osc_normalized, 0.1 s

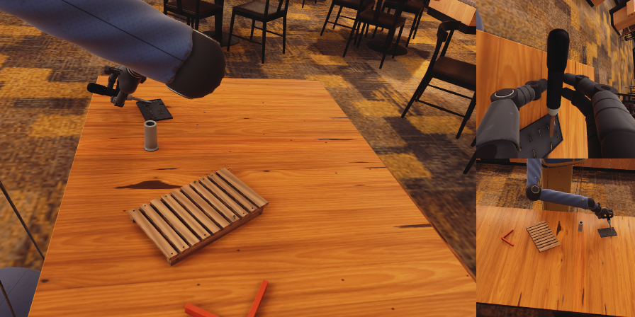R 566 272 74, -22 67 -71, 32 73 60, 23, tips 0 -24 176, 15 21 178, -15 21 178. Base. Camera 274 -962 708, 46 67 -58, 86 -50 10

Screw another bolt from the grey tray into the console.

[0.033, 0.009, 0.000, 0.001, 0.002, -0.014, 0.90, 0.000, 0.000, 0.000, 0.000, 0.000, 0.000, 0.000, 0.000, 0.000, 0.000, 0.000, 0.000]
